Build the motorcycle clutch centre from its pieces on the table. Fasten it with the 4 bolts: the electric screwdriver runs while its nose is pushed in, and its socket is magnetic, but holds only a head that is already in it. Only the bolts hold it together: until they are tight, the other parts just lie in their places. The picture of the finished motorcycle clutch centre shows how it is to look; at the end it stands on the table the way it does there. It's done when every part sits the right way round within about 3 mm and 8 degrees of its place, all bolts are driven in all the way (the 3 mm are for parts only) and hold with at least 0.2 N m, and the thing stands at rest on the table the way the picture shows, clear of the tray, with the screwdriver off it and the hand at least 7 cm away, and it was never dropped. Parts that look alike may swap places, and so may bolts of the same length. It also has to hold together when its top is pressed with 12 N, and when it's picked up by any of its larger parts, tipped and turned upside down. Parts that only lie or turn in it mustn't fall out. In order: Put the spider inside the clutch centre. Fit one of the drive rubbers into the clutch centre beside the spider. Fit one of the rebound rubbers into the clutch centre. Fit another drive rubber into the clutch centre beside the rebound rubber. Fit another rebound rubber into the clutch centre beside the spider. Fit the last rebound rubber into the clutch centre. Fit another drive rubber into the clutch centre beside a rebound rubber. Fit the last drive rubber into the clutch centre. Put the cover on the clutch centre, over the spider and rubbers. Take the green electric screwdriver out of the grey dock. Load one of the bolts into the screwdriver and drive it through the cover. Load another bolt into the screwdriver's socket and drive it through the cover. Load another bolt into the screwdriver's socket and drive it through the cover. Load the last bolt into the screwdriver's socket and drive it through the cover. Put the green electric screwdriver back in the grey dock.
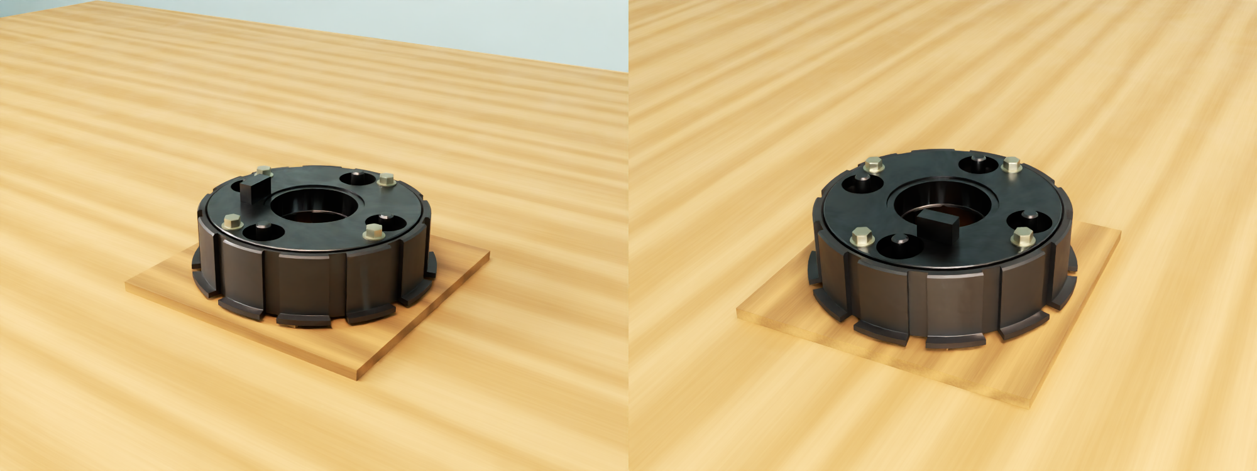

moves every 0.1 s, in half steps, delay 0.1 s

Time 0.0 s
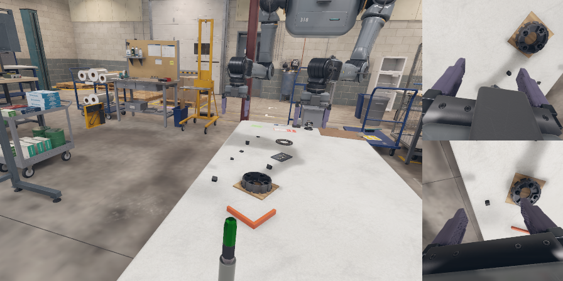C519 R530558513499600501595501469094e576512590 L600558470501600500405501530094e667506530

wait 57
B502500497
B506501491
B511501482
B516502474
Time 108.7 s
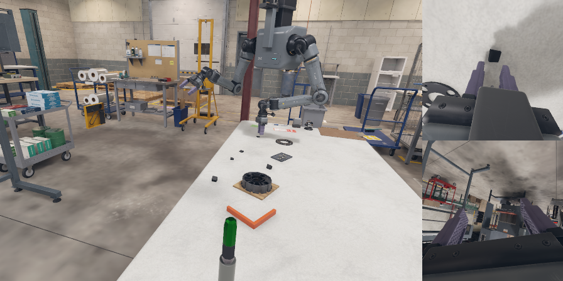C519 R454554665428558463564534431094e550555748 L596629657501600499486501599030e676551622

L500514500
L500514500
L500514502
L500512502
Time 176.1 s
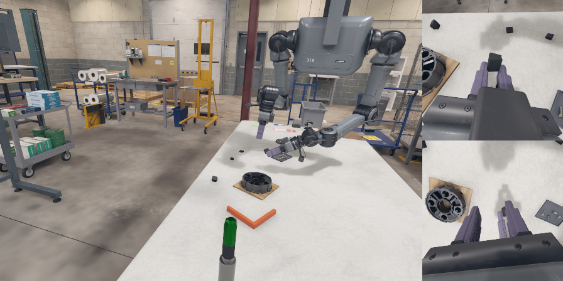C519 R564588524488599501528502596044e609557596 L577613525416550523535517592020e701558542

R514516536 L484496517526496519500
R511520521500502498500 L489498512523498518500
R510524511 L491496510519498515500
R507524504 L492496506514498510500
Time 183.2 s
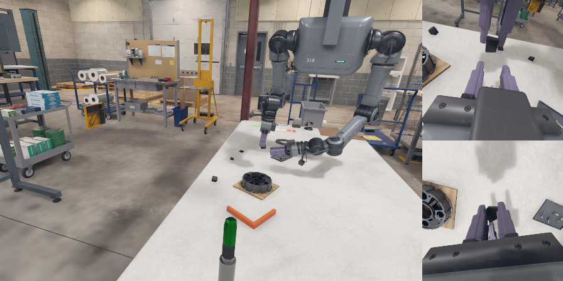C519 R569600527489599501530502595020e604556607 L582609527408528529530500595031e704558542

R475496430502498509500 L512498495
R475504414502496511500 L505498497
R475512406502494511500 L500498498
R476514402504496511500
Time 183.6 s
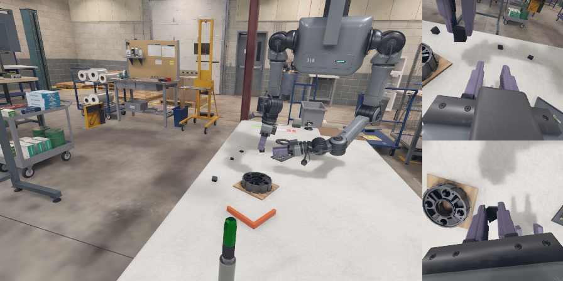C519 R564600512483598502527502596020e594558597 L584609526408528529530500596031e705558542

R475512399502496511500
R477512400502496511500
R478514404502494511500
R479514409502494511500
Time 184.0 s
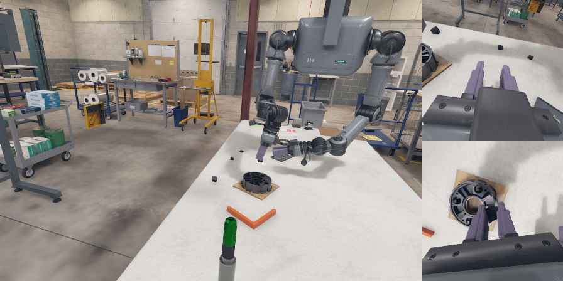C519 R558604487473596505523502597020e576555572 L584609526408528529530500596031e705558542

R479516415502496511500
R482518428500496508500
R487518441501496506500
R493520461
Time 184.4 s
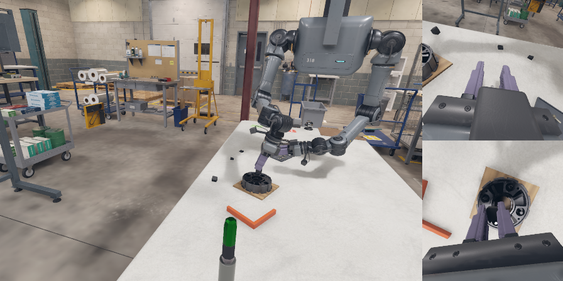C519 R554608471466594505521502598020e568547555 L584609526408528529530500596031e705558542

R497522477
R498524491500500500500
R500526498
R500522498
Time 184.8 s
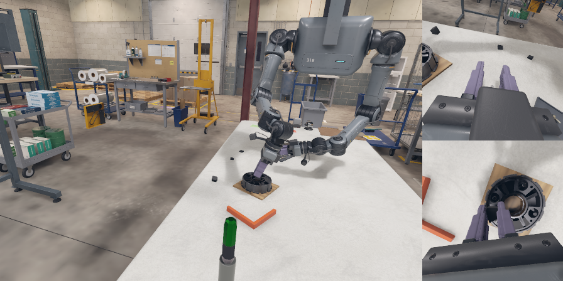C519 R554613468466594506520502598020e567544551 L584609526408528529530500595031e705558542

R498518500
R498512501
R500506500
R502504500
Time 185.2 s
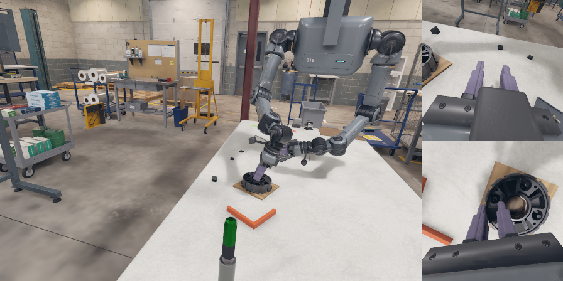C519 R553616468466594506520502598020e566544550 L584609526408528529530500595031e705558542

hold
hold
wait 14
R500500500500500498500
R500502500504500493500
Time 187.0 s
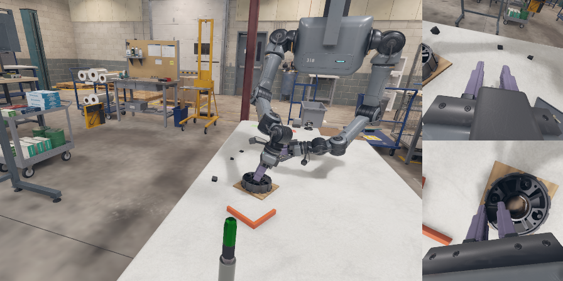C519 R553616468466594506520502598020e567544550 L584609526408528529530500595031e705558542

R500506500505500487500
R499506498507500481500
R498508500509500480500
R500506498505500487500
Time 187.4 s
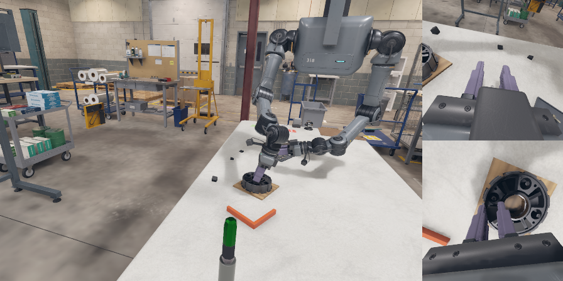C519 R553617468477597510520495598020e569543546 L584609526408528529530500595031e705558542

R502506499501500494500
R502508500
R498506500
R495502497
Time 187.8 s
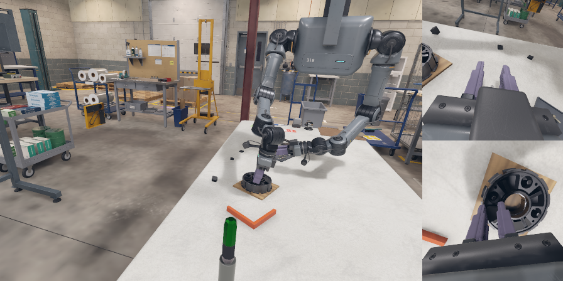C519 R553619468481598511520492598020e569542545 L584609526408528529530500595031e705558542

R495500497
R494500499500500502500
R494502499496500507500
R496502499494500515500
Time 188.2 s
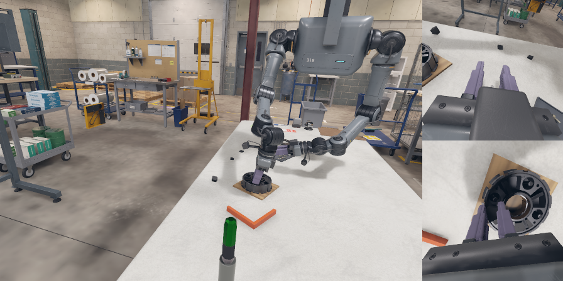C519 R553619467481597512520492598020e569541545 L584609526408528529530500595031e705558542

R498504500491500520500
R498504500490500518500
R500506498493500513500
R500506498496500507500
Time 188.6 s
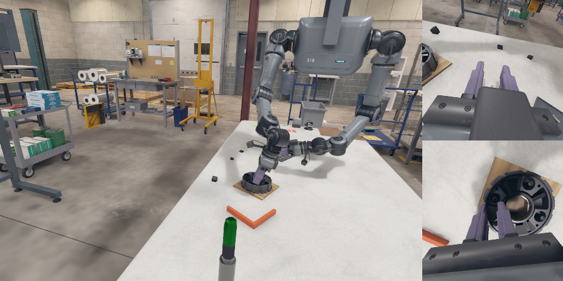C519 R553620468469595507520500598020e567543548 L584609527408528529530500595031e705558542

R499504498
hold
hold
hold
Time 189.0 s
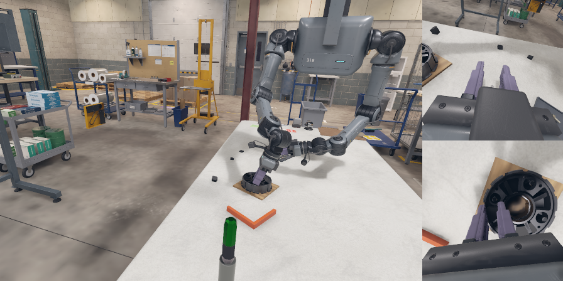C519 R553621468466594505520501598020e567543549 L584609526408528529530500595031e705558542

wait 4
R499500498498500501515
R499500498498500501506
hold
hold
hold
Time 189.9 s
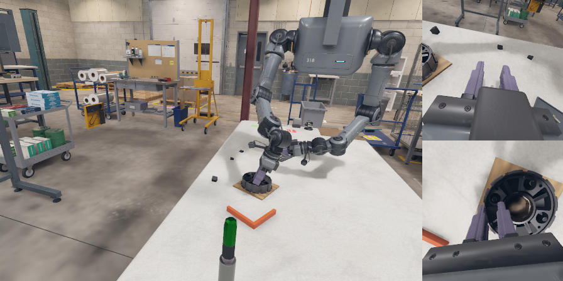C519 R553621468466594505520502598021e566543549 L584609526408528529530500595031e705558542

R500500498500500500500
R502500500501500496500
R502498500498500491500
R502498500498500483500
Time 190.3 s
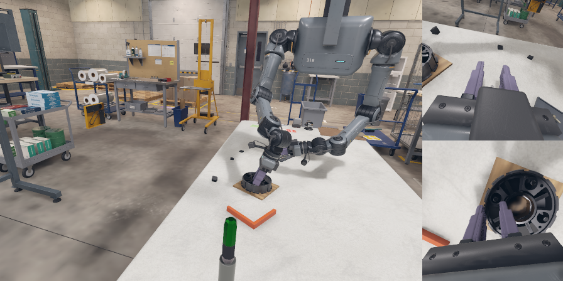C519 R553621467467594505520502598026e567543549 L584609526408528529530500595031e705558542

R502496500496500474500 L500500500
R504494499494500472500
R504492501495500470500
R504492499496500474500
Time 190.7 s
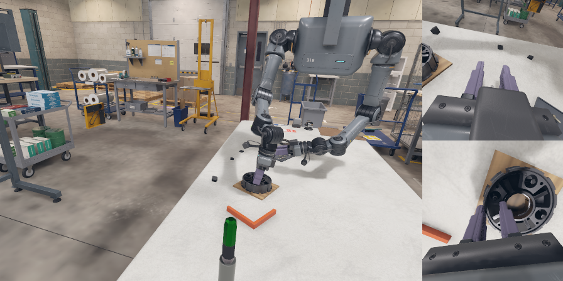C519 R554620467483599502520502598026e569545551 L584609526408528529530500595031e705558542

R502496499496500481500
R502498499499500487474
R502500500
R502504500
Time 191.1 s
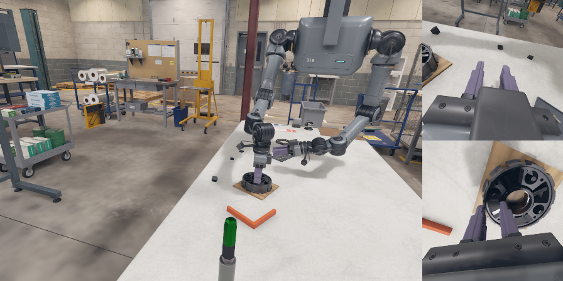C519 R554618467499600499521501598026e571545550 L584609526408528529530500595031e705558542

R501506502
R500506502
R500506500
R500508500
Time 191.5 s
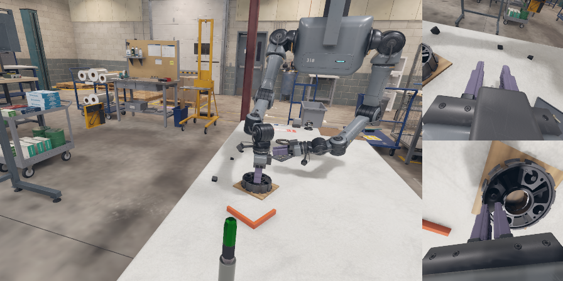C519 R554620467499600500521501598000e571545550 L584609526408528529530500595031e705558542

R498510500
R498510500
R500510500
R500510500
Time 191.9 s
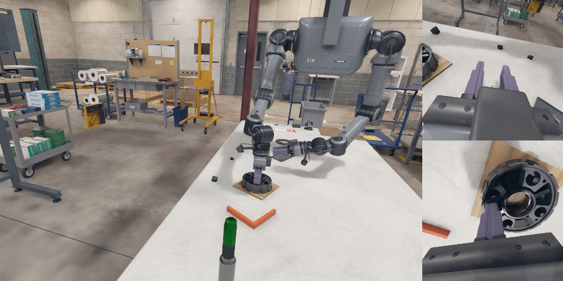C519 R554622467499600500521501598000e570545550 L584609526408528529530500595031e705558542

R500510502
R500508500
R500508500
hold
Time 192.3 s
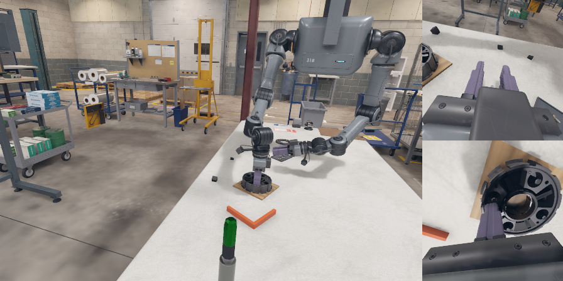C519 R554623467499600500520501598000e570545549 L584609526408528529530500595031e705558542

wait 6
R500504500
R500498500
R500490500
R500476500498500500540
R500466502500500500540
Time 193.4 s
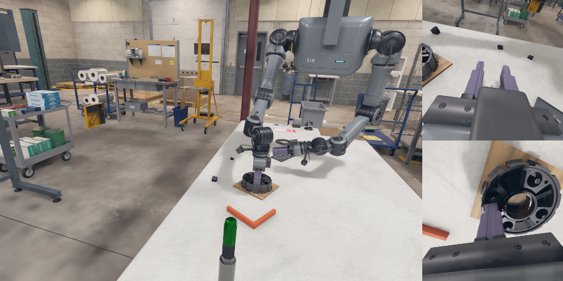C519 R554622467499600500521501598000e570545550 L584609526408528529530500595031e705559542

R500460502500500500540
R500458498500500500540
R500460498500500500540
R500466498500500500540
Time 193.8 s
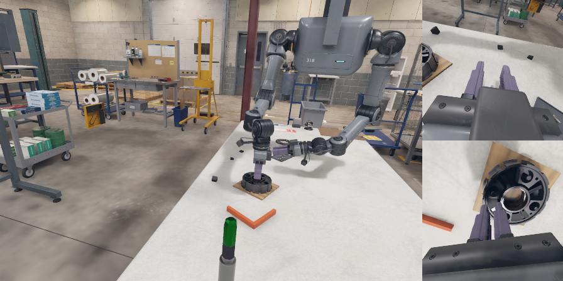C519 R554613467499600499521501598026e574546551 L584609526408528529530500595031e705558542

R500474500500500500527
R502482500
R500490500
hold
